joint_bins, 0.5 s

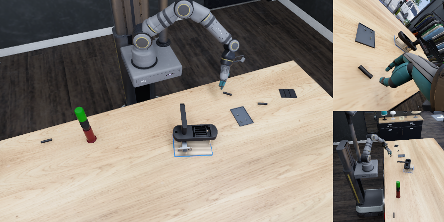R joints -72 44 -11 88 -32 63 124, 351 351 820, 1 0 -100, 74 -67 1, 12, tips 13 22 104, 13 57 105, 6 37 62. Torso joints 504. Base. Camera 1124 -264 1789, -58 22 -79, 35 94 0

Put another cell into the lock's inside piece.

127 130 128 129 128 127 131 40 128 128 128 128 128 128 128 128 128 128 128 128 128
